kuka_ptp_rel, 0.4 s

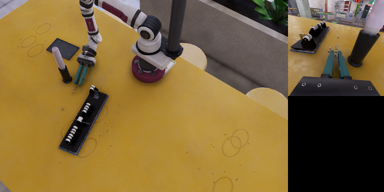R joints 77 68 116 60 84 -29, 285 -215 777, 90 32 -31, 34 -94 0, 13. Camera 673 495 1875, -41 -32 -85, -62 79 0

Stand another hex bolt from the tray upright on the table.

PTP_REL {A1 1.51, A2 -1.76, A3 1.22, A4 -1.67, A5 -0.05, A6 0.59}
